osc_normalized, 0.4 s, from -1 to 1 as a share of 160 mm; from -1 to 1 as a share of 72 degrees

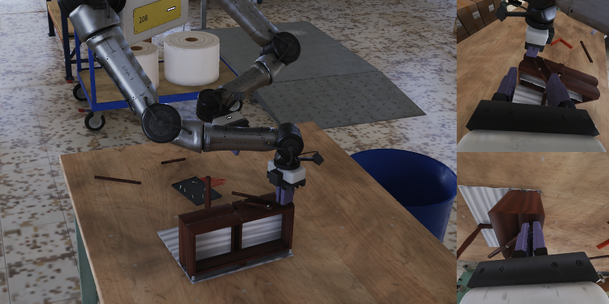R 552 -50 182, 0 1 -100, 96 -28 0, 6. L 392 -4 274, 90 -25 -36, -27 -96 0, 54. Base. Camera 1321 -1506 1174, -49 74 -46, 83 56 2

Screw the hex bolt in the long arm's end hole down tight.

[-0.001, 0.003, 0.005, -0.001, 0.001, 0.651, 0.55, 0.000, 0.000, 0.000, 0.000, 0.000, 0.000, -0.15, 0.000, 0.000, 0.000]
